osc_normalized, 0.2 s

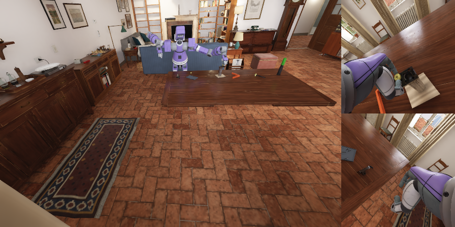R 470 -258 1020, 0 0 -100, 97 26 0, 17, tips 17 25 106, 17 69 107, 6 44 74, -10 40 66. L 542 598 905, 2 -1 -100, -97 -22 -2, 7, tips 17 -31 106, 18 -63 107, 7 -44 69, -10 -41 61. Base. Camera 2538 22 1571, -80 -8 -59, -6 100 -5

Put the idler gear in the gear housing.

[0.000, 0.000, 0.000, 0.000, 0.000, 0.000, 0.65, 0.000, 0.000, 0.000, 0.000, 0.000, 0.000, 0.000, 0.000, 0.000, 0.000, 0.000, 0.000, 0.000, 0.000, -0.010, 0.000, 0.000, 0.000, 0.90, 0.000, 0.000, 0.000, 0.000, 0.000, 0.000, 0.000, 0.000, 0.000, 0.000, 0.000, 0.000, 0.000, 0.000, 0.000]
